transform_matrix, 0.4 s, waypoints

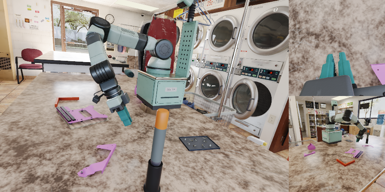R 291 275 79, -45 16 -88, 47 88 -8, 11. Camera 500 835 371, -42 -86 -28, -91 41 10
matrix: -0.759 0.472 -0.449 0.291 0.452 0.878 0.159 0.275 0.469 -0.082 -0.879 0.079; gripper: 0.011

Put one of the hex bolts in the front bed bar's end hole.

matrix: -0.710 0.064 -0.702 0.153 0.069 0.997 0.022 0.369 0.701 -0.033 -0.712 0.067
